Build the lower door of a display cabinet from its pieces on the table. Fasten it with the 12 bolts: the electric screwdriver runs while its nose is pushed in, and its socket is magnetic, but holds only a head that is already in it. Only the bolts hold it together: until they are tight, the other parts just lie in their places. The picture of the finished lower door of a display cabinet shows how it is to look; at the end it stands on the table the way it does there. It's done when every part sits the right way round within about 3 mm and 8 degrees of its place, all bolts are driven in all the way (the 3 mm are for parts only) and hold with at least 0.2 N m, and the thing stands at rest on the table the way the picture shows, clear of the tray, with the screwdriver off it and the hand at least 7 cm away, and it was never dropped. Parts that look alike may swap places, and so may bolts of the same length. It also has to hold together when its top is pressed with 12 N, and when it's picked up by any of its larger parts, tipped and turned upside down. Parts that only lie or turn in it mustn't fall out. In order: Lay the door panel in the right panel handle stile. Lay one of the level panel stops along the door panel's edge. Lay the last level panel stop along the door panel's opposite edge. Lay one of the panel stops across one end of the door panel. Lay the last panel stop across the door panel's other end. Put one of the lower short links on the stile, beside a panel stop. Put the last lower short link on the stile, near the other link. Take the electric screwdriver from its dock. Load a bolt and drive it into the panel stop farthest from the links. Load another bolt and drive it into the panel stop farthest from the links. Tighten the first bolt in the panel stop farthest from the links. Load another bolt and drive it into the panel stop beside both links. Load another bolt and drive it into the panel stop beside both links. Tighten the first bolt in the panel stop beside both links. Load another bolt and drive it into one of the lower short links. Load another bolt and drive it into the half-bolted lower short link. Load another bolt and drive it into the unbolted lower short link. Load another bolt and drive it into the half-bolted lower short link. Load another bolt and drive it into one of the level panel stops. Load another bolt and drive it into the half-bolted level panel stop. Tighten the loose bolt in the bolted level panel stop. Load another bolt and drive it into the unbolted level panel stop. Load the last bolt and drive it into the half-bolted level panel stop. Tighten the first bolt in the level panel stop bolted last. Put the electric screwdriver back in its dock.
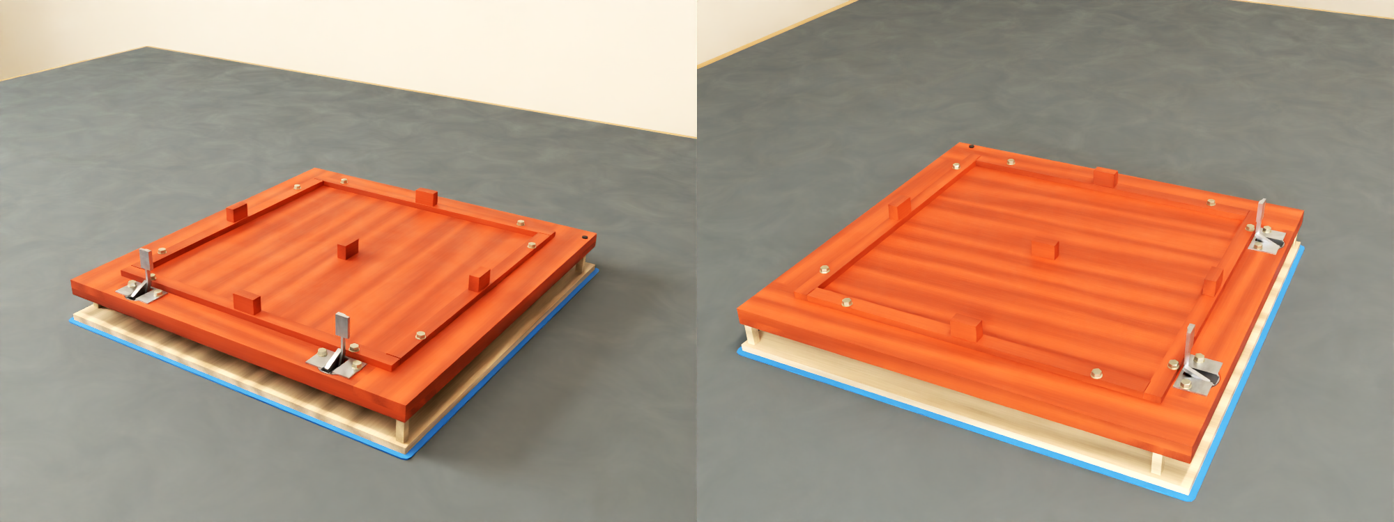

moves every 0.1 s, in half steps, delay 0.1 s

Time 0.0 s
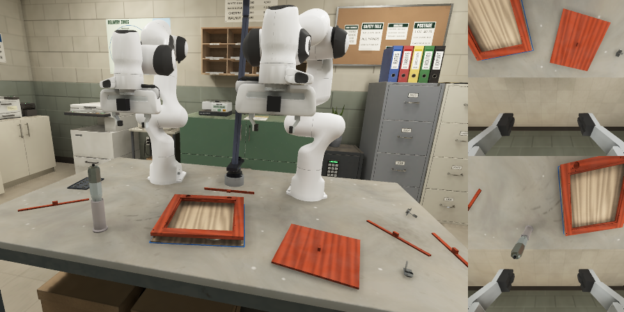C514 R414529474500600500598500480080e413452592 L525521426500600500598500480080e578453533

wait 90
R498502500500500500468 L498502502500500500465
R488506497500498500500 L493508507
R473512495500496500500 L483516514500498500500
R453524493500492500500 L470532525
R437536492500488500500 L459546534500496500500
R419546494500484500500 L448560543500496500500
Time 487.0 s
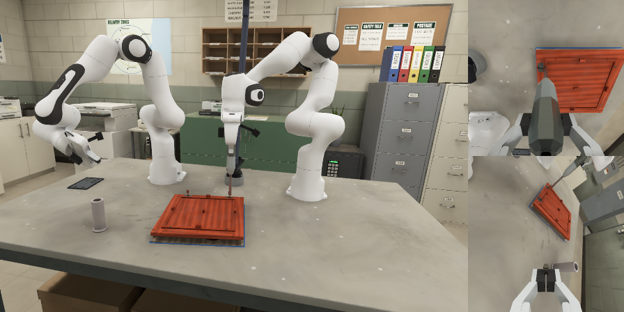C514 R365570511589541483518433428002e385458560 L497556509499600500498500400034e587454571

R543476447546518459500
R545478447548516459500
R543478445548514461500
R541482448545510463500
R536484454539506466500e498520462
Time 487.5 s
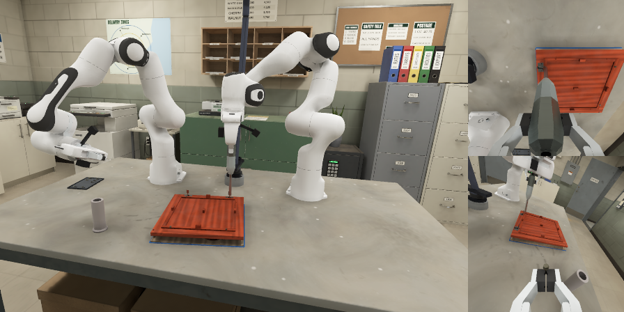C514 R377564497597516482487471405002e384462552 L497556509499600500498500400034e587454571

R529488465529504473500
R520492476520504480500
R511496485511504489500
R503500494506502495500
hold
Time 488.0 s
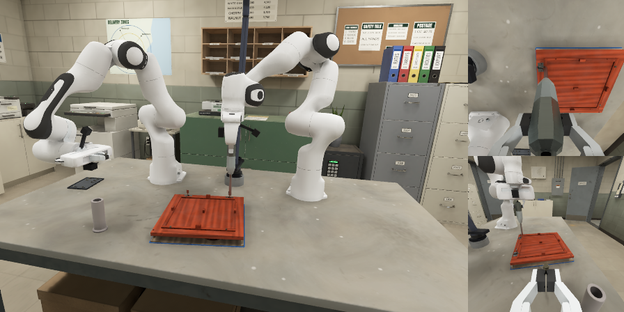C514 R383561489598500480480499402002e383465545 L497556509499600500498500400034e587454571

hold
R500500498
hold
R500500500
hold
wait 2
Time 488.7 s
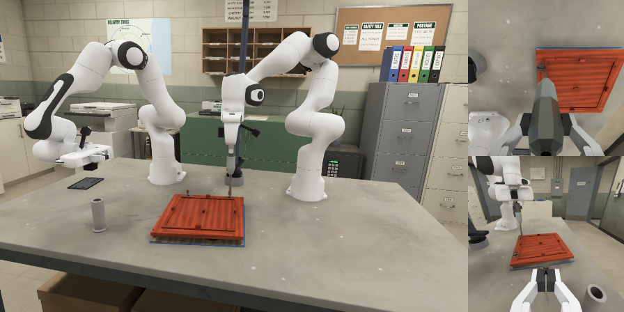C514 R383561489598500480480500402002e383466545 L497556509499600500498500400034e587454571

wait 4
L500498502
L501500506
L501502508
L500504504
L500504500
L500504500
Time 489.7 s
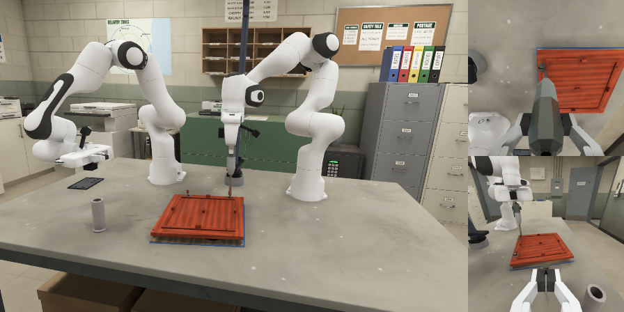C514 R383561489598500480480500402002e383465545 L497557511499600500498500400034e587454571

L500504500
L500506500
L500506500
L500506500
L500508500
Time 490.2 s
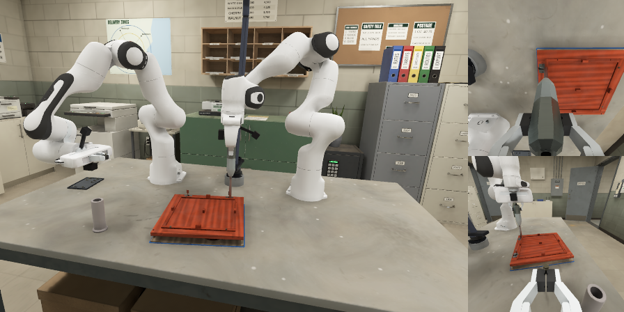C514 R383561489598500480480500402002e383465545 L497558511499600500498500400034e586454570

L500510500
L500508500
L500506500
hold
hold
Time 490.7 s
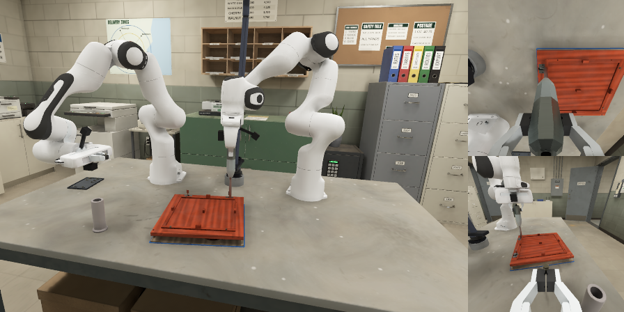C514 R383561489598500480480500402002e383465545 L497559511500600500498500400034e585454569

hold
hold
hold
hold
hold
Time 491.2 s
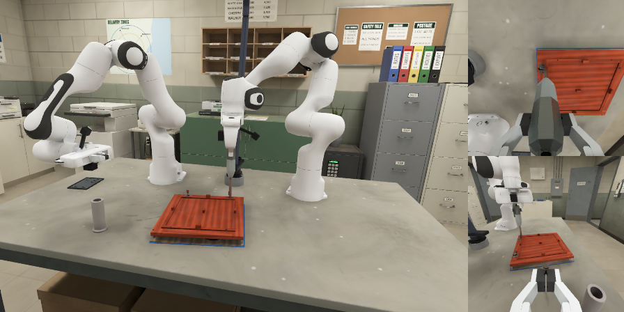C514 R383561489598500480480500402002e383465545 L497559511500600500498500400034e585454569

hold
hold
hold
L502506500
L502508500
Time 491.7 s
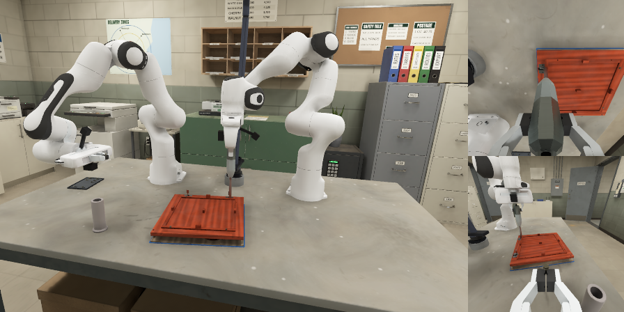C514 R383561489598500480480500402002e383465545 L497559511500600500498500400034e585454569

L502510500
hold
L500508502
hold
hold
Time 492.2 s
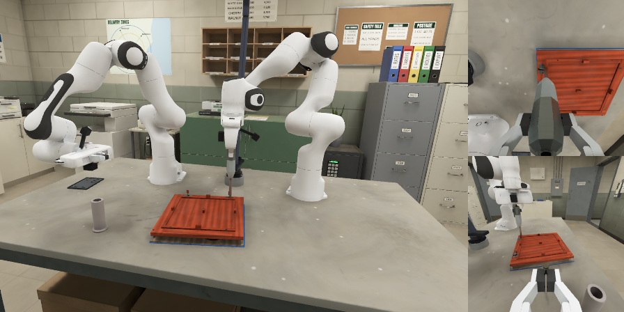C514 R383561489598500480480500402002e383465545 L497560511500600499498499400034e585454569

L502508500
hold
hold
hold
hold
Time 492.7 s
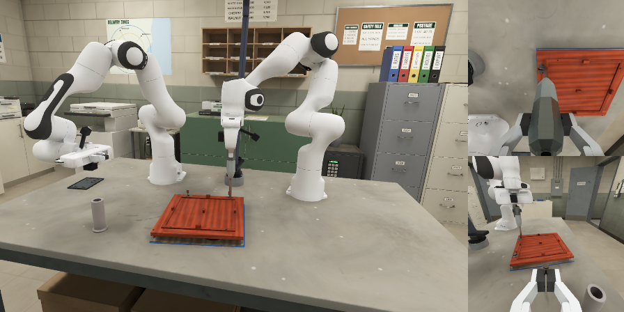C514 R383561489598500480480500402002e383465545 L497560511500600500498500400034e585454569

hold
L502508502
L500508502
hold
hold
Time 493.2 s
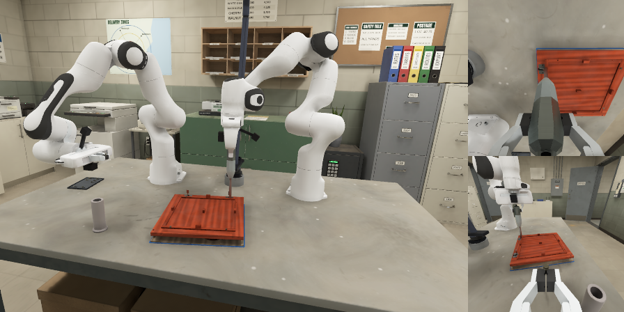C514 R383561489598500480480500402002e383465545 L497560511500600500498500400034e585454569

hold
hold
hold
hold
hold
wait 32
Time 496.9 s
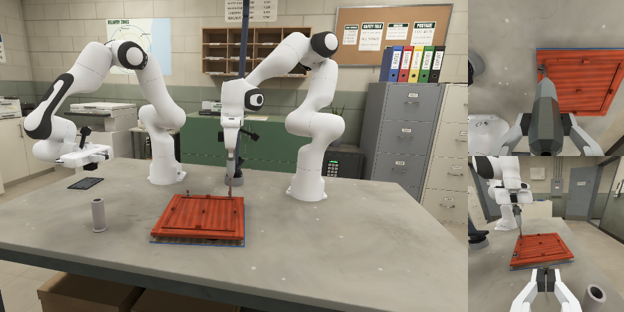C514 R383561489598500480480500402002e383465545 L497560511500600500498500400034e585454569

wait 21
R506500499 L502504500
R518498496 L502500502
R537498492 L502490502
R557500488 L500480502
R577506484 L500468498
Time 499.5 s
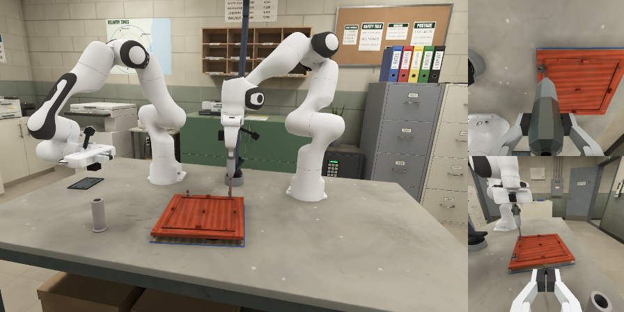C514 R389561488598500480480500402002e385465546 L497559511499600499498499400034e586454570

R591514483 L498454496
R597518482 L493446489
R597518480 L486442477
R599516480 L474436464
R601512480 L461432456
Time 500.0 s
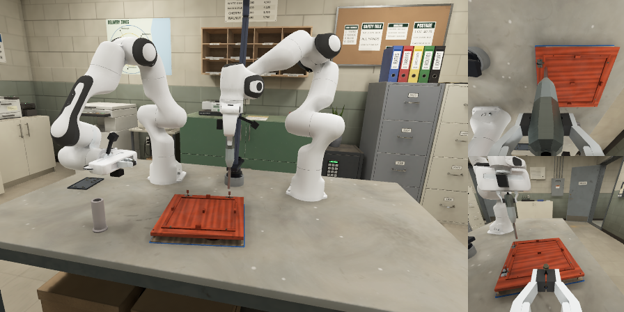C514 R413564483598499480480500402002e392462546 L495546507499600500498500400034e588455572

R597504480 L451432449
R589492483 L444434447
R573484485 L439436448
R555480488 L433438450
R535482492 L429442451
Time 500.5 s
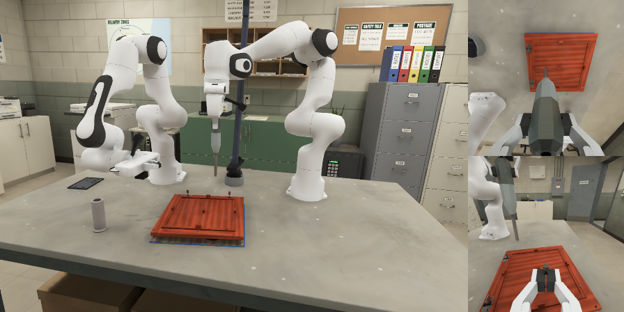C514 R436563479598500480480501402002e400460547 L481529494500600500498500400034e580452561

R520484496 L425444453
R508492497 L421448458
L418452462
L414456466
L411456473
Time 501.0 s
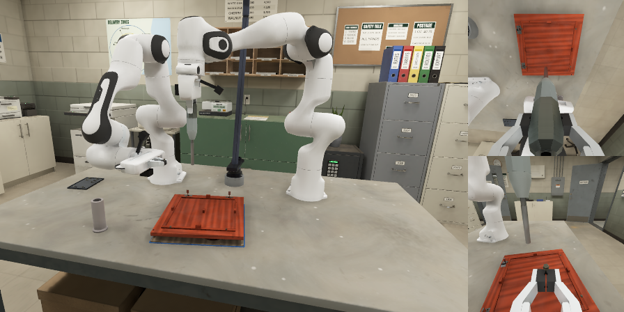C514 R440561478598500480480500402002e402459550 L460515483500600500498500400034e568453540

L415462478
L420468486
L437478490
L457486496
L478490498
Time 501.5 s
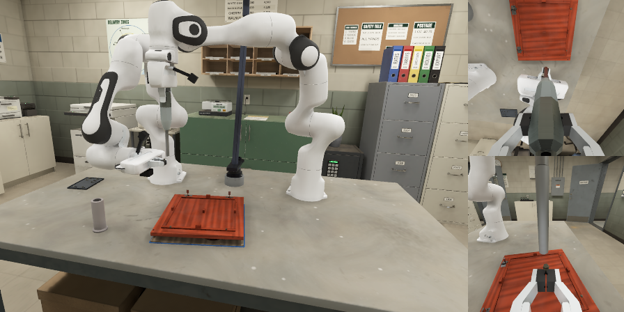C514 R440561478598500480480500402002e402459550 L441508478500600500498500400034e554462521

L490494499
hold
hold
hold
hold
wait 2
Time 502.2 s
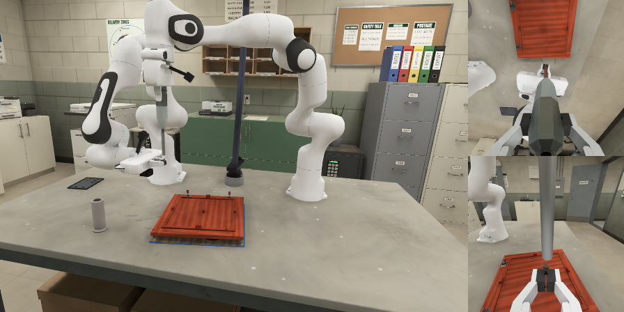C514 R440561478598500480480500402002e402459550 L439507478499600500498500400034e551464520

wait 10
R502500500500500500509
R500494500
R500488500
R498486498
R500488498500500500509
R500488498
R500490500
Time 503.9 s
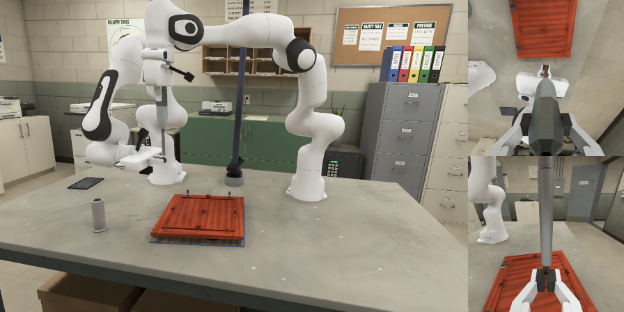C514 R440558478598500480480500402002e403458552 L439507478499600500498500400034e551464520

R500494500
R500494500500500500509
hold
R500494500
hold
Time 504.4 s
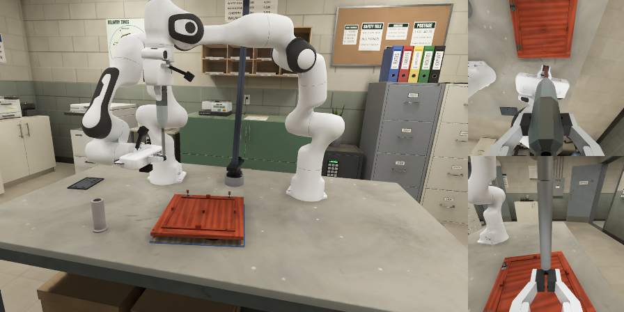C514 R440557477598500480480500402003e403457553 L439506478499600500498500400034e551464520

hold
hold
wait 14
L500502500500506500500
L500502502500530500500
L500502502500554500500
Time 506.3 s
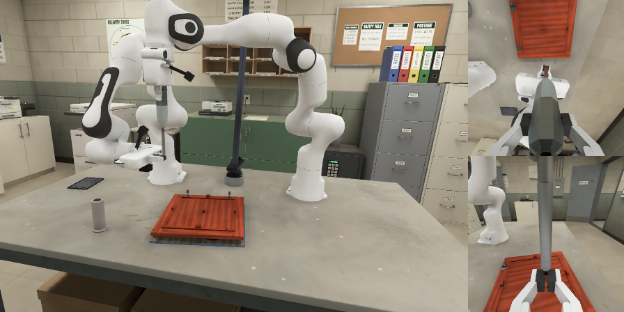C514 R440556477598500480480500402003e403457554 L439506478499600500496500400034e551464520

L500502502500572500500
L500502500500564500500
R500498500 L500500498502502500500
L500500498502436500500
L500502500500402500500
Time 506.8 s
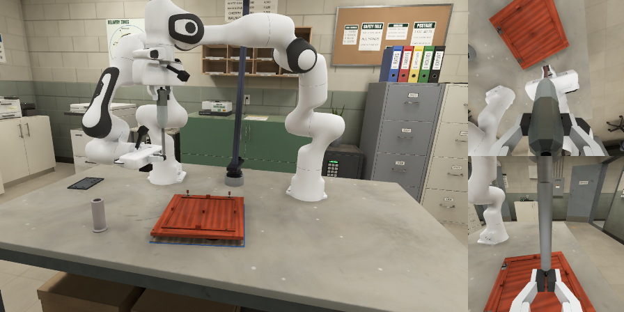C514 R440556478598500480480500402002e403457554 L439506478499600500457500410034e551465519

L500500502500394500500
L500500502500402500500
L500498500500428500500
L500498500500490498500
L500498500500546498500
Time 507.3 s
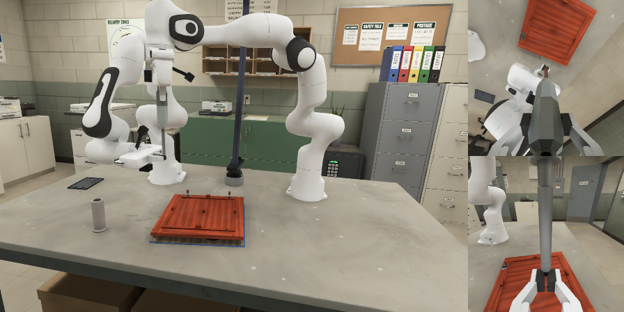C514 R440556478598500480480500402003e403457554 L439507478499600499541500409034e551464521

L500498502500568500500
L500498500500560500500
L500498500502534500500
L500498500500510500500
hold
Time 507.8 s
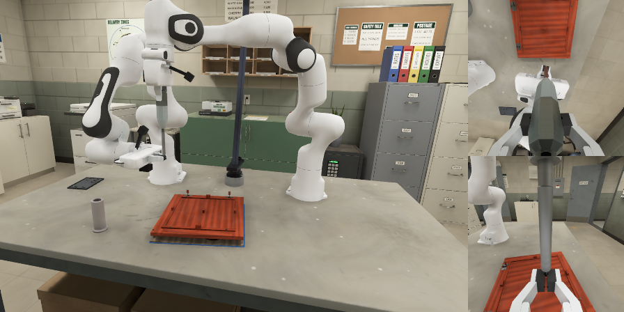C514 R440556478598500480480500402003e403457554 L439507478500600500498500400034e551464520

hold
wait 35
R500500500500500500514
R500500500500500500507
hold
hold
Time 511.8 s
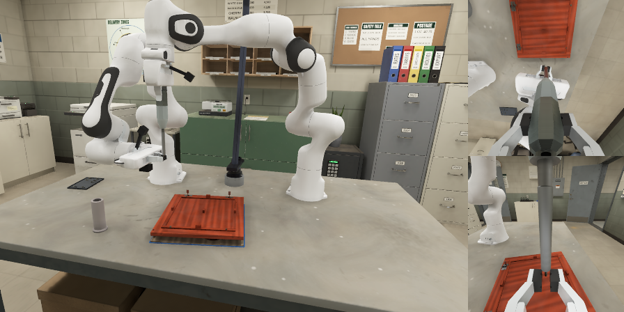C514 R440556478598500480480500402016e403457554 L439507478499600500498500400034e551464520

L500498500
R496502500
R490504503
R478506504496500502500
R463510508491500507500 L500494500
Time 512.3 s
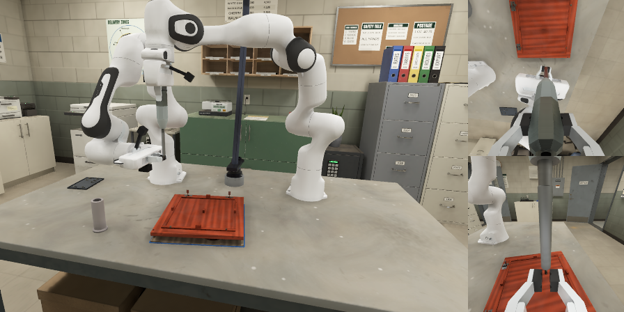C514 R439557478598500480480500402009e403457553 L439507478499600500498500400034e551464520

R445516512481498514500 L504492504
R431522515470496523500 L513492509
R422526520461494530500 L528494517
R416528524455492537500 L547500525
R414530529452490539500 L562508536
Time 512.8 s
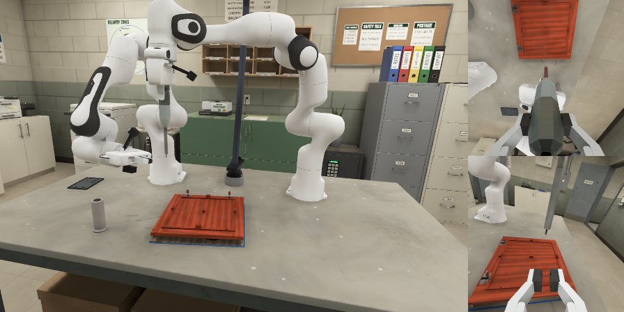C514 R424561481597511481484476404009e399457555 L442506480500600500498500400034e554462523

R415528531452486539500 L573520543
R415530535452484539500 L579530544
R415530539454482539500 L581536544
R418530544454478541500 L579540544
R420530546456474541500 L575544545
